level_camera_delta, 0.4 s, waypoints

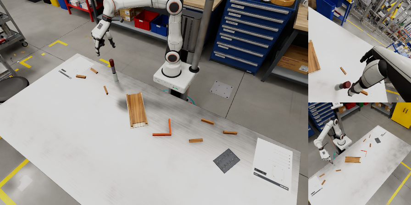R -355 729 1082, 1 100 1, -69 2 -72, 81, tips 22 -5 178, 21 134 179, 8 62 105, -14 57 94, -30 56 84. Base. Camera 1847, 0 78 63, 100 0 0

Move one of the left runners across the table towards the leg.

R461538482502534501474t500502499i500502499m501500501r500500500l500500500
